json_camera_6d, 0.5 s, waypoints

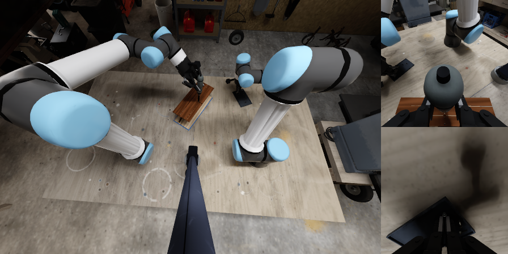R 371 -275 983, 23 43 87, 31 -88 35, 2. L 44 -228 693, 62 62 48, -55 78 -30, 31. Camera 839, 0 -37 -93
{"right": {"position": [0.371, -0.275, 0.983], "rotation": [-0.922, -0.192, 0.336, 0.312, -0.881, 0.354], "gripper": 0.002}, "left": {"position": [0.044, -0.228, 0.693], "rotation": [0.561, 0.085, -0.823, -0.553, 0.778, -0.297], "gripper": 0.031}}

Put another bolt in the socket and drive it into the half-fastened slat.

{"right": {"position": [0.370, -0.274, 0.982], "rotation": [-0.922, -0.192, 0.337, 0.312, -0.882, 0.353], "gripper": 0.000}, "left": {"position": [0.044, -0.229, 0.692], "rotation": [0.561, 0.084, -0.824, -0.553, 0.779, -0.297], "gripper": 0.010}}
